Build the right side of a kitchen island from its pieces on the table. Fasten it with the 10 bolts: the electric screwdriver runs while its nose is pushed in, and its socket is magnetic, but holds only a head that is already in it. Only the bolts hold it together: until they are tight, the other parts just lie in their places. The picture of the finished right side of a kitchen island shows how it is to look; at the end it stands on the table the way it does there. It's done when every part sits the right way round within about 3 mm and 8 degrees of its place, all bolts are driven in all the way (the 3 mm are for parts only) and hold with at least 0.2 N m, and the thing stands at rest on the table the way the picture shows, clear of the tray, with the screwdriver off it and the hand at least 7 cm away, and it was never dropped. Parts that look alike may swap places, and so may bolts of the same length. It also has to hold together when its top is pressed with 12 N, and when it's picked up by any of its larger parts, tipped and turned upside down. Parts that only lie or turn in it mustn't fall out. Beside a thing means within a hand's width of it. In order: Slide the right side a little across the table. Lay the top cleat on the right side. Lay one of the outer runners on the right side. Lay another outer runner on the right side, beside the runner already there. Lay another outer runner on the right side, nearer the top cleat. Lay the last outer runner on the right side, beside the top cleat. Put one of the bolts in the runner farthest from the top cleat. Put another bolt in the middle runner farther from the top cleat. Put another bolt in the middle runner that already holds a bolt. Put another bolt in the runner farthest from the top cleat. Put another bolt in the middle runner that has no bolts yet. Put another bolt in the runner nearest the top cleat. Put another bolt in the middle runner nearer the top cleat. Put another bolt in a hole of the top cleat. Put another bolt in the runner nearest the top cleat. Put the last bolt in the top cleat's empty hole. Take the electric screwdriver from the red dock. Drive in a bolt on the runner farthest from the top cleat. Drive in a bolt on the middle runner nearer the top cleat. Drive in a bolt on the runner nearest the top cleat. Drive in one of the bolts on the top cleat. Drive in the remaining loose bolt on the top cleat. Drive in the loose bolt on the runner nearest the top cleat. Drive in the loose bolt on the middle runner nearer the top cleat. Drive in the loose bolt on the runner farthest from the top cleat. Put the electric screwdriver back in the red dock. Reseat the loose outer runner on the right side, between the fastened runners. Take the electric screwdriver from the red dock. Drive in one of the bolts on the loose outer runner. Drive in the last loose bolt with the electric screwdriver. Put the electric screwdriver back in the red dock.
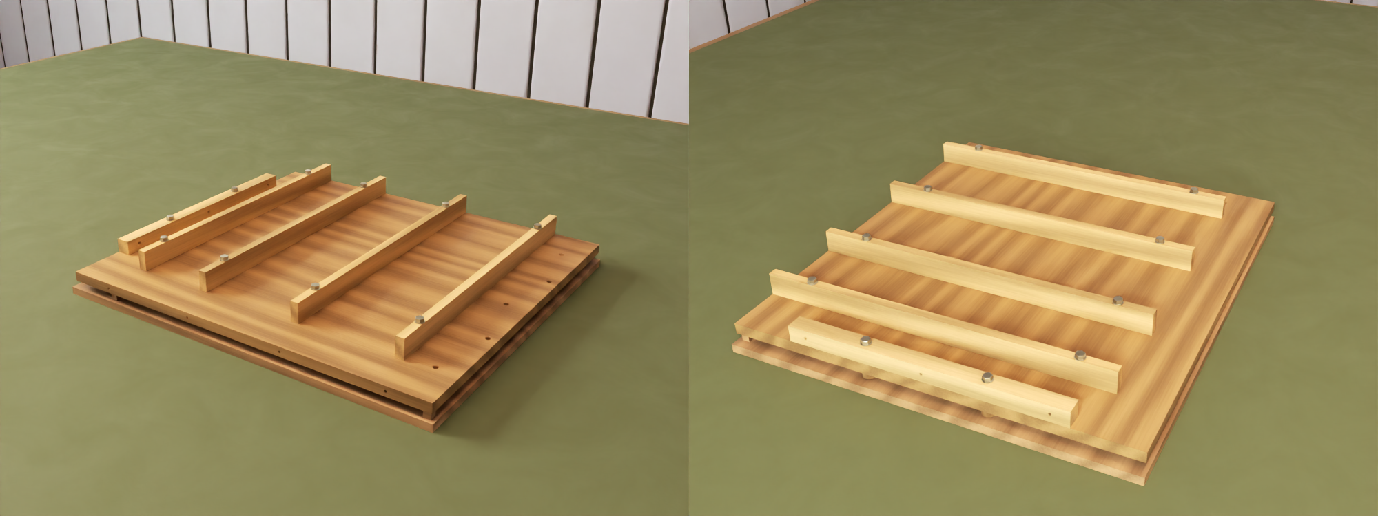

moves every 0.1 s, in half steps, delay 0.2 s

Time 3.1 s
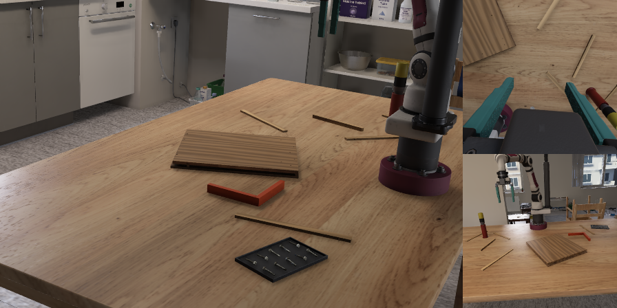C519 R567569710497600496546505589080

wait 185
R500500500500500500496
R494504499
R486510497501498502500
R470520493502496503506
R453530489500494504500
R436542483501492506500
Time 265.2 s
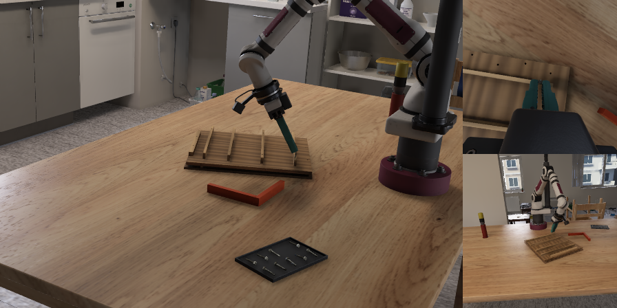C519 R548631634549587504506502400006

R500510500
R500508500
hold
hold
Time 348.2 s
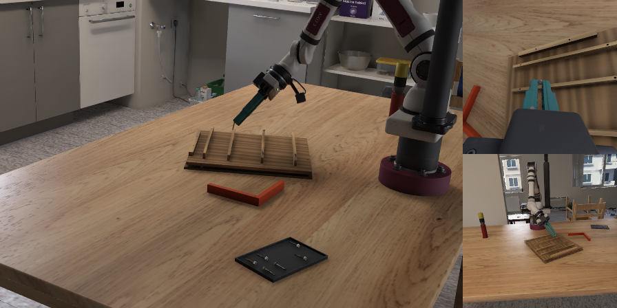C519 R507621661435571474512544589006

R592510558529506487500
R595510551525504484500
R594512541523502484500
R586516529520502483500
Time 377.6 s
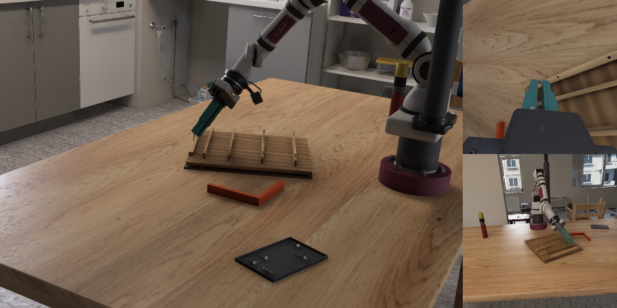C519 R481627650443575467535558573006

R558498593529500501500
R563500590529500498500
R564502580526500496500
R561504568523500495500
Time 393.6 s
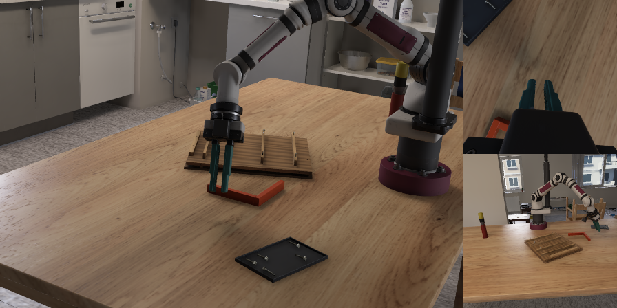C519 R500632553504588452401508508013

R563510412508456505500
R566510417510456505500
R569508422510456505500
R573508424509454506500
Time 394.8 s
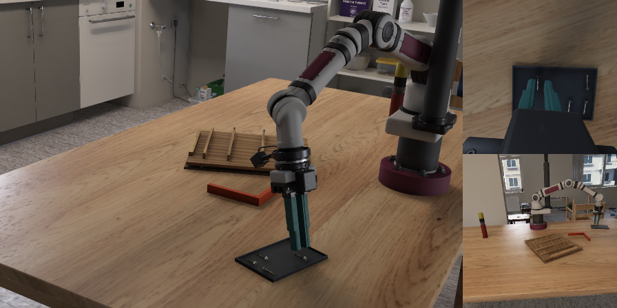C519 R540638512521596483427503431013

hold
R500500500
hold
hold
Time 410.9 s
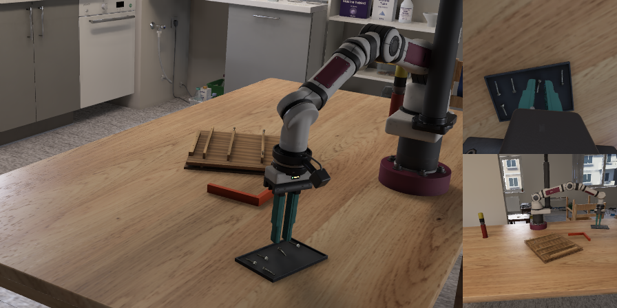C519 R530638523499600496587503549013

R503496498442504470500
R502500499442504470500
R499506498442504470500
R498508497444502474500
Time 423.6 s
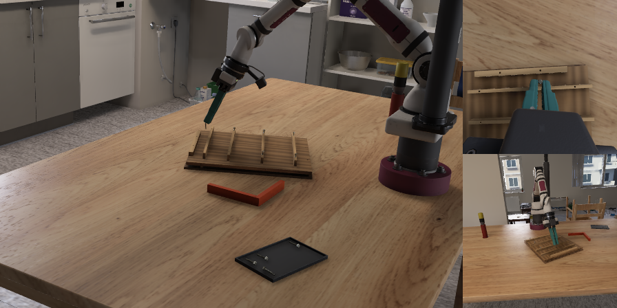C519 R486625675456590497513509599006

R511514533509496506500
R506512517
R504510507
R503506501
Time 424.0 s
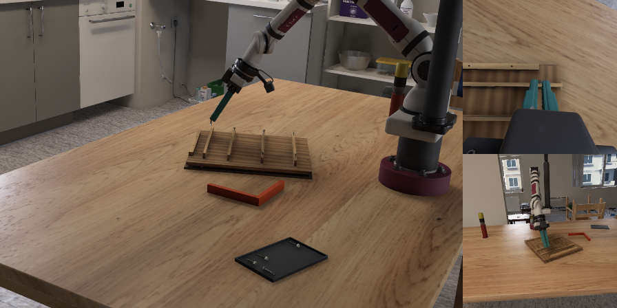C519 R488628685450587502508503600006

hold
hold
hold
hold
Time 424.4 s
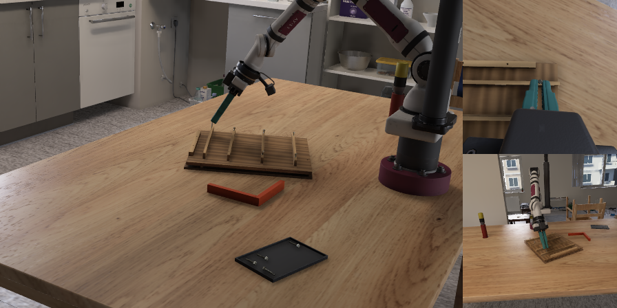C519 R489628685450587502508502600006

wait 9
R500504500
R500510500
R500512500
hold
hold
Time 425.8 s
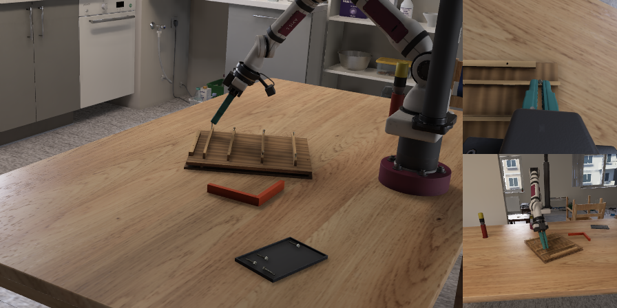C519 R489630685450587502508503600006

hold
hold
hold
hold
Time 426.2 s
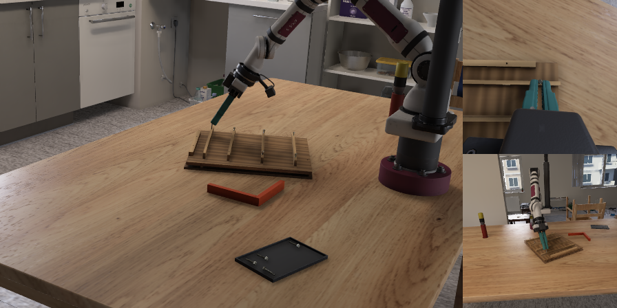C519 R489630685450586502508502600006

R500502500
R500498500
R501496502
R500496504
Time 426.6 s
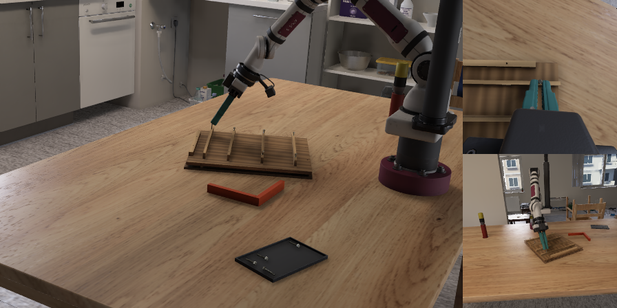C519 R489630685450587502508503600006

R500498507
hold
hold
hold
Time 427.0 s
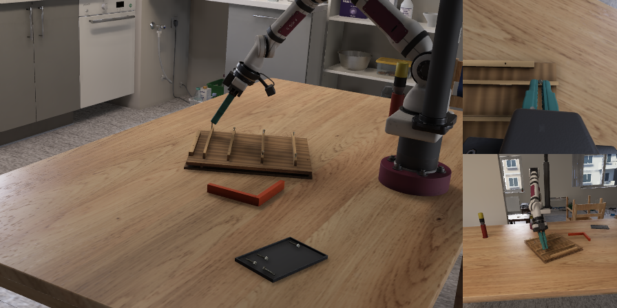C519 R489629686450587502508503600006

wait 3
R500502500
R500506500
R500506500
R500504500
hold
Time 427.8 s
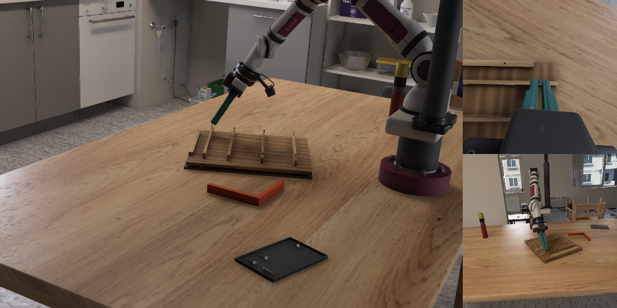C519 R489630686450587502508503600006

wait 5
R500502500
R500506500
R500508500
R500510500
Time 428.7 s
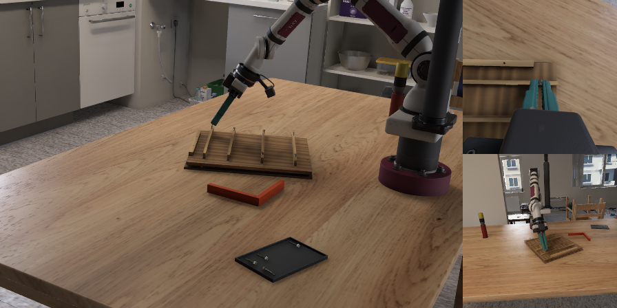C519 R489631686450587502508503600006

R498510501
R498510501
R500506500
hold
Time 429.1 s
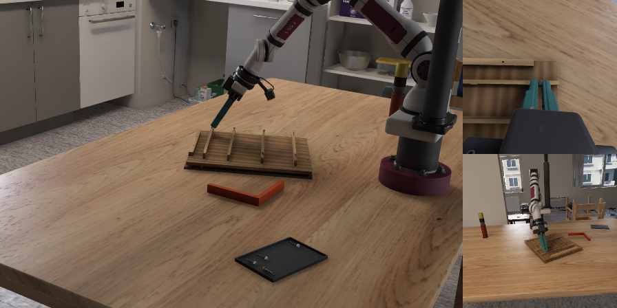C519 R489633686450587502508503600006

hold
R500500500
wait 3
R500502500
R500506500
R500506500
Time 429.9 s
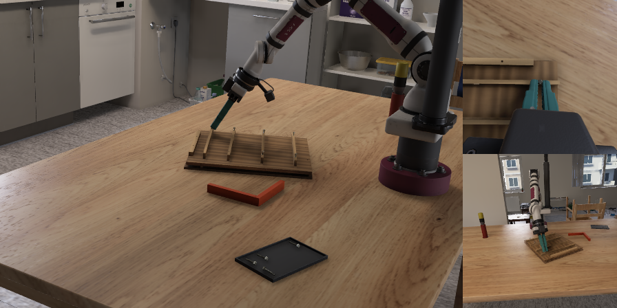C519 R489633686450587502508503600006

hold
hold
hold
hold
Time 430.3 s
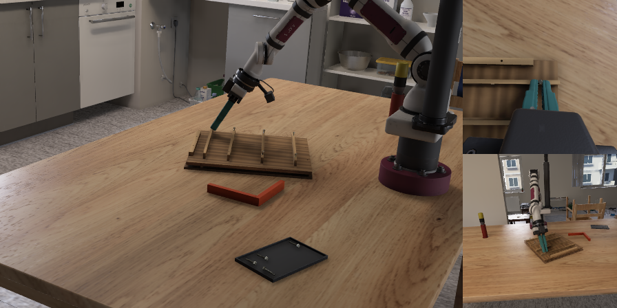C519 R489634686450587502508503600006

hold
R500502500500500500507
hold
R500500500
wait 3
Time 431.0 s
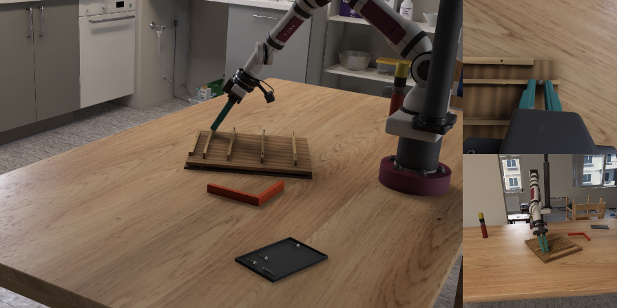C519 R489634686450587502508503600013

hold
hold
hold
hold
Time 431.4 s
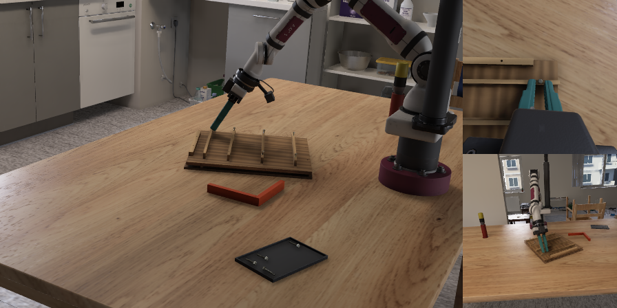C519 R489634686450587502508503600013

hold
hold
hold
hold
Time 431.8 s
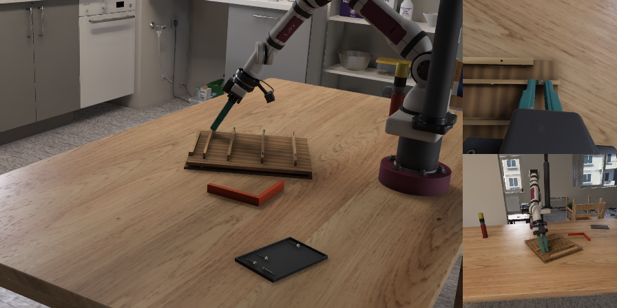C519 R489634686450587502508503600013

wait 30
R500498500
R502496499
R503492498
R504488500
R505484497
R503482489500496500500
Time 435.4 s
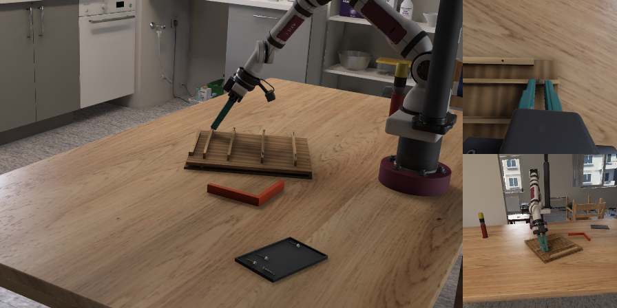C519 R489632686450587502508502600013

R496484474502490499500
R484490456506482499500
R474496436508474497500
R466502418510466496500
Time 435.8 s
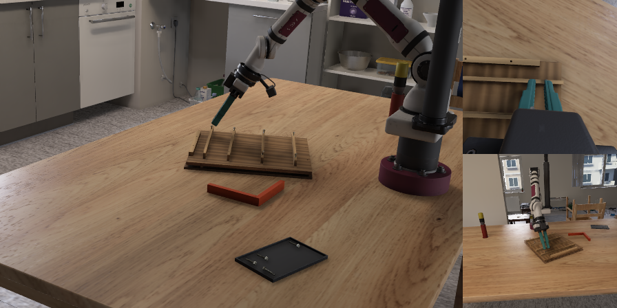C519 R488629681450587501502500600013

R462504404510462496500
R463504396510458496500
R467504393510458496500
R470506391511458498500
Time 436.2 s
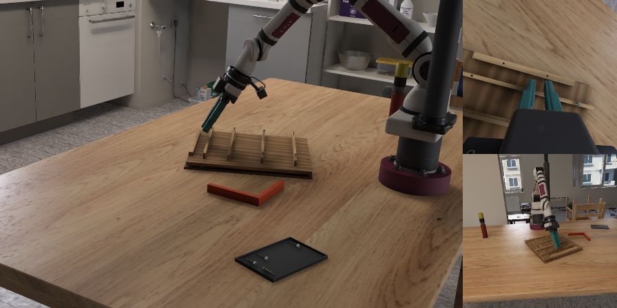C519 R481630661453588494476493597013

R474504389511458498500
R480502388510458496500
R485504389510458496500
R487506388508458497500
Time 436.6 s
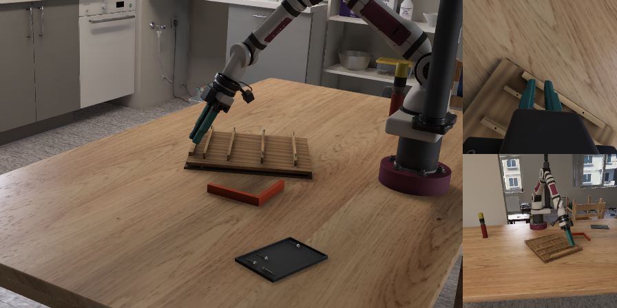C519 R476631638458590489448487584013

R491506388508458497500
R496504387511458498500
R503504387511458498500
R508504387510460496500
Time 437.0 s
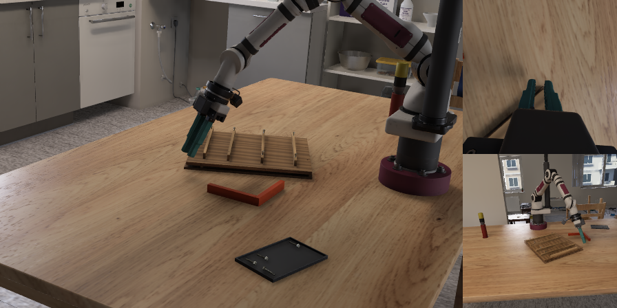C519 R475632614464592484426482564013

R510502388510460496500
R515502387510460496500
R520504389510458496500
R524504391508458497500
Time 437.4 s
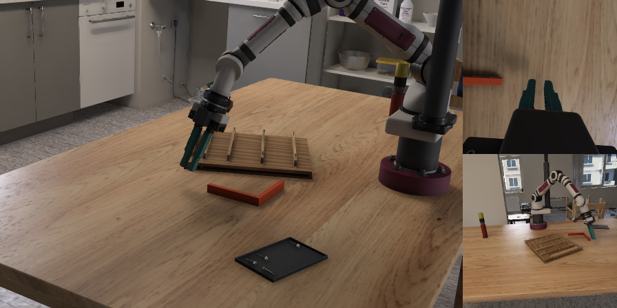C519 R478633591471594483410480539013

R527504392508460497500
R530506392510460496500
R535506393510460496500
R539506396510460496500
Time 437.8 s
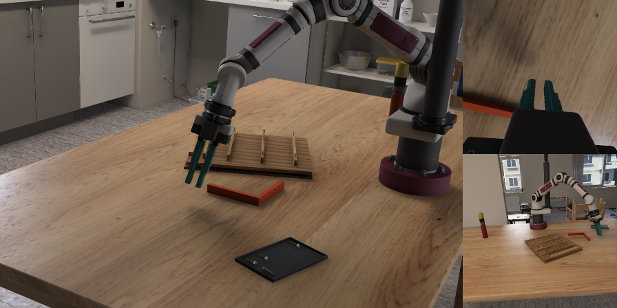C519 R484634568479596483403480510013

R543504398510460496500
R548504399510460496500
R552506402508460497500
R555506402508460497500
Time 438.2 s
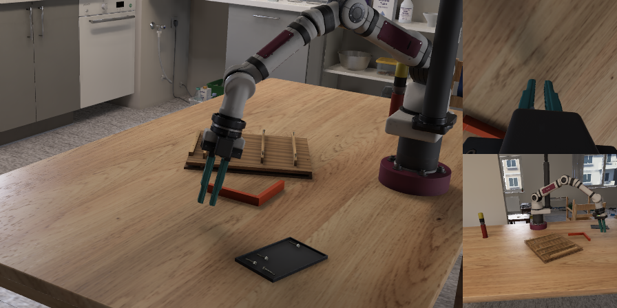C519 R493636547486598486403483481013

R557506406510462496500
R559504409508462495500
R562504414508462495500
R563506419508464497500
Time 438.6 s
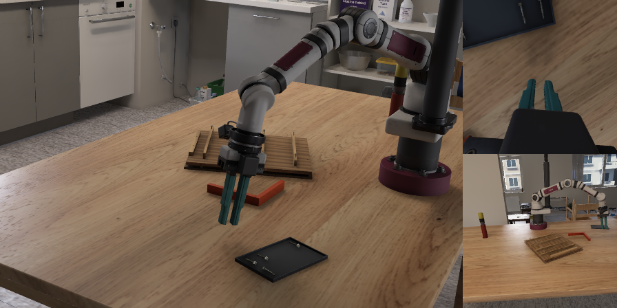C519 R506637527491599490412488454013

R557508429508468497500
R548510444505474497500
R535510462503482498500
R520510478502490499500
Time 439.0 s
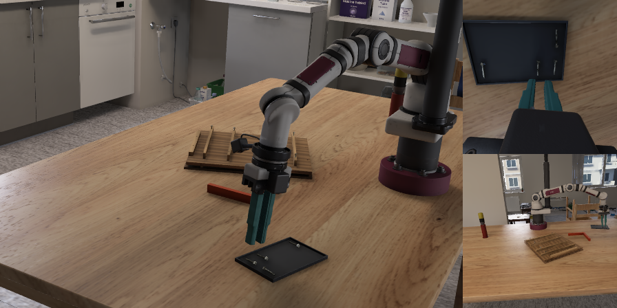C519 R518638513495600495425493434013

R508508490
hold
hold
hold
